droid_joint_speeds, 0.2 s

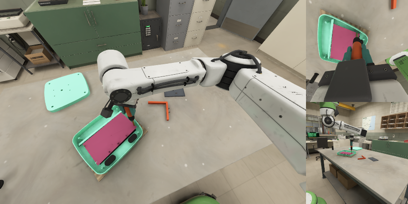R joints 29 75 -91 120 77 -96 121, 755 195 957, -1 1 -100, -50 -87 -1, 30. Torso joints 452. Base. Head -20 56. Camera 509 171 1361, 52 -19 -83, -34 -94 0

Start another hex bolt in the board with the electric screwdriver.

[0.00, 0.00, 0.00, 0.00, 0.00, 0.00, -0.05, 1.00, 0.000, 0.000, 0.000, 0.00, 0.00, 0.00]
